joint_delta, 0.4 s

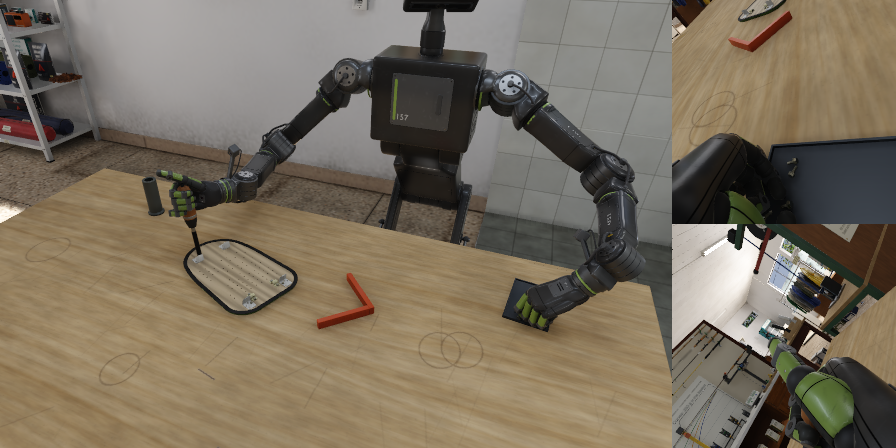R joints 16 43 -18 91 127 36 7, 623 -430 205, 96 25 16, 25 -97 5, 0, tips 66 95 79, 21 32 67, 6 29 60, -11 27 59, -29 44 74. L joints 40 56 -42 67 -77 76 112, 468 377 -2, -13 -6 -99, -43 90 0, 3, tips 18 -34 106, 18 -60 108, 6 -44 74, -10 -40 66, -21 -39 60. Torso joints 365. Base. Camera 1330 255 728, -78 -32 -54, -38 93 0

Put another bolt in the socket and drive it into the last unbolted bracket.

R500501500500501500499500t498500501i500501496m500503499r499503496l500500499 L499497499496499499497497t500495498i501505498m500500496r500500496l501500497 B500500500
